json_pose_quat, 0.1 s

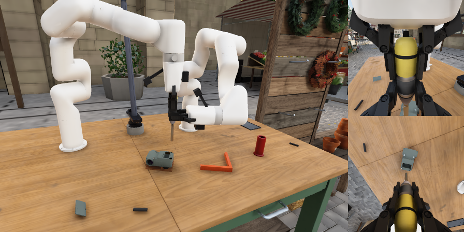R 411 56 286, 1 0 -100, -94 34 0, 31. L 415 66 236, -34 -94 1, -94 34 0, 31. Camera 1054 -230 480, -86 39 -33, 41 91 3
{"right": {"position": [0.411, 0.056, 0.286], "rotation": [0.003, -0.575, 0.818, -0.001], "gripper": 0.031}, "left": {"position": [0.415, 0.066, 0.236], "rotation": [0.582, 0.405, -0.577, 0.406], "gripper": 0.031}}

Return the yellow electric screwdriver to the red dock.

{"right": {"position": [0.412, 0.056, 0.287], "rotation": [0.003, -0.572, 0.820, -0.001], "gripper": 0.054}, "left": {"rotation": [0.581, 0.405, -0.577, 0.407], "gripper": 0.000}}
